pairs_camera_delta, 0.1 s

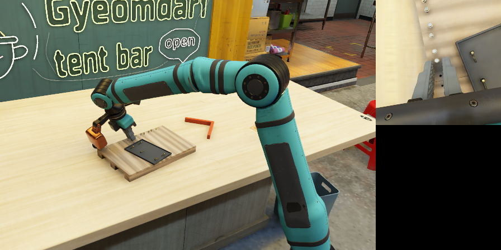R -221 43 1334, 25 67 70, 69 39 -61, 14. Base. Camera 725, 7 -88 -47

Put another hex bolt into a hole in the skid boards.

position x=+0 y=-5 z=-3 grip=+1 | base forward=+0 left=+0 turn_left=+0.0
